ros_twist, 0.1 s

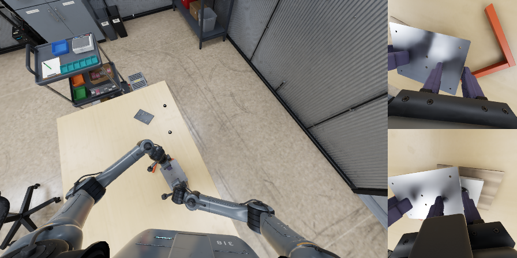R 182 102 69, 22 15 -96, -76 -59 -26, 42. L 291 184 75, -20 -16 -97, 77 59 -25, 41. Base. Camera 216 4 994, 36 2 -93, 7 -100 0

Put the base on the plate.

right_twist: {linear: {x: 0.000, y: 0.000, z: 0.000}, angular: {x: 0.00, y: 0.00, z: 0.00}}
right_gripper: {position: 0.036}
left_twist: {linear: {x: 0.000, y: 0.000, z: 0.000}, angular: {x: 0.00, y: 0.00, z: 0.00}}
left_gripper: {position: 0.036}
cmd_vel: {linear: {x: 0.044, y: 0.130}, angular: {z: -0.51}}
